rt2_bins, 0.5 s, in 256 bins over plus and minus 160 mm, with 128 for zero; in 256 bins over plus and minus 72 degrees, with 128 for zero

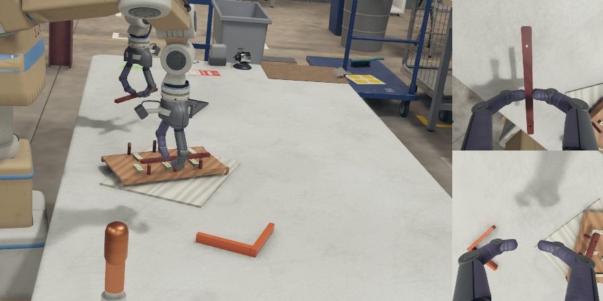R 369 -287 133, 0 0 -100, -20 98 0, 30, tips 0 -24 129, 0 23 130. L 394 292 98, 0 0 -100, 66 -75 0, 8, tips 0 14 130, 0 -10 130. Base. Camera 27 -1711 739, 29 89 -36, 96 -27 9

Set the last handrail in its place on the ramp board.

0 128 127 128 128 128 128 194 128 128 128 128 128 128 133 34 126 128 127 103 255 128 128 128 128 128 128 128 128 128
